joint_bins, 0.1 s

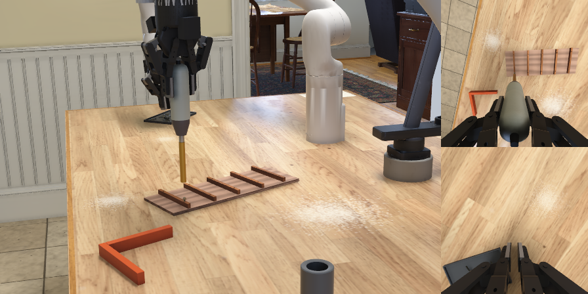R joints -65 51 -48 93 35 61 129, 430 -592 81, -8 14 -99, 85 52 1, 10. L joints 25 30 -11 78 6 72 33, 492 62 243, 0 0 -100, -94 -35 0, 36. Camera 678 1230 450, -21 -94 -27, -97 22 -3

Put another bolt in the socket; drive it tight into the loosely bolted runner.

123 130 129 123 134 127 139 30 128 128 128 128 128 128 128 77
